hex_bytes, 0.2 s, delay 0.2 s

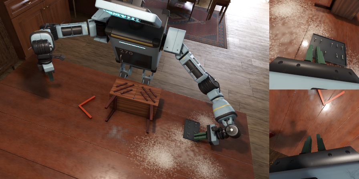R -406 783 791, 0 100 0, 51 1 -86, 18. L 472 997 577, -75 65 16, 20 -1 98, 10. Base. Camera 1019, 7 73 69, 100 -9 0

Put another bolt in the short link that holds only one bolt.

800800800800800800D577DD80081E800800800E8A800800800
